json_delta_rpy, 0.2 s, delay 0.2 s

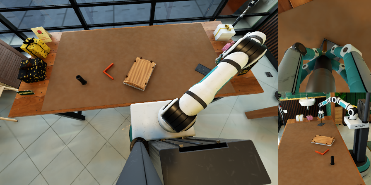R 495 -574 115, 4 -2 -100, -33 94 -4, 20, tips 0 -22 144, 17 -7 141, 10 12 140, -11 13 142, -19 -7 143. Base. Camera -1 178 837, 38 -4 -92, -10 -100 0

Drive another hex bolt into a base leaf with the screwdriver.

{"arm": {"position": {"x": 6.3, "y": 7.6, "z": 1.7}, "rotation": {"roll": -3.1, "pitch": 3.4, "yaw": -0.6}, "grip": 0.03, "thumb": {"thumb_x": 0.0, "thumb_y": 0.0, "thumb_z": -0.9}}}
